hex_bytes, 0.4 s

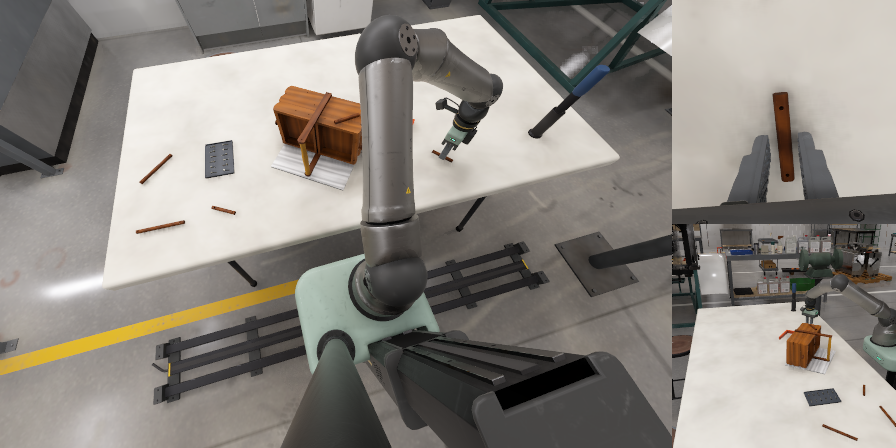R 376 608 537, 0 100 -1, 60 1 80, 22. Base. Camera 630, 0 91 40, 100 0 0

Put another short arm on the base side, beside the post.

8048098697FF801818CD8800800800
